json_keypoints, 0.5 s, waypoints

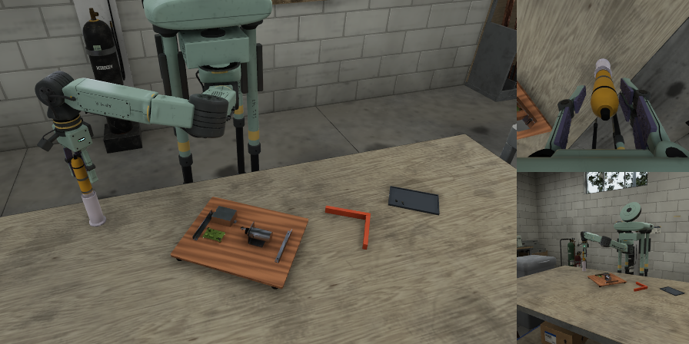R 437 -432 174, -1 0 -100, -81 -59 0, 56. Base. Camera 1392 -207 779, -78 22 -58, 28 96 -1
{"arm": {"points": [437.6, -432.5, 293.7, 467.9, -409.6, 173.7, 406.0, -454.4, 173.8]}, "base": [0.0, 0.0, 0.000]}

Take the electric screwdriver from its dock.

{"arm": {"points": [443.8, -442.7, 291.7, 474.6, -420.3, 171.7, 412.6, -465.0, 171.8]}, "base": [-0.1, -0.1, 0.000]}
